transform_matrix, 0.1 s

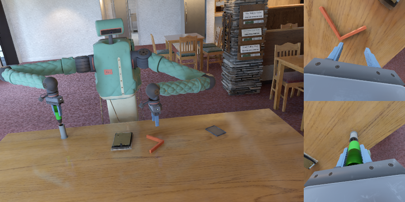R 525 -359 182, 0 0 -100, -50 -86 0, 35. L 663 271 123, 0 0 -100, -98 -20 0, 66. Base. Camera 2022 223 828, -92 2 -38, 6 100 -8
right matrix: 0.863 -0.505 0.001 0.525 -0.505 -0.863 0.001 -0.359 0.000 -0.001 -1.000 0.182; gripper: 0.035
left matrix: 0.203 -0.979 -0.001 0.663 -0.979 -0.203 -0.004 0.271 0.003 0.001 -1.000 0.123; gripper: 0.066
base: 0.000 0.000 0.000

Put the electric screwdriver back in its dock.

right matrix: 0.863 -0.505 0.001 0.525 -0.505 -0.863 0.002 -0.358 0.000 -0.002 -1.000 0.170; gripper: 0.000
left matrix: 0.203 -0.979 0.000 0.663 -0.979 -0.203 -0.004 0.271 0.004 0.001 -1.000 0.123
